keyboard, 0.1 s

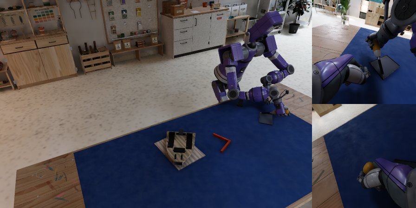R 968 1058 1406, 72 67 19, -28 53 -80, 0, tips 36 63 103, 20 35 70, 5 34 69, -9 32 64. L 866 1068 1567, -55 74 -38, -72 -20 66, 0, tips 35 -65 102, 21 -42 64, 5 -40 64, -10 -38 58. Base. Camera 1104, -3 54 84, 100 5 0

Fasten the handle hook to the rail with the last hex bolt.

R> a1 w1
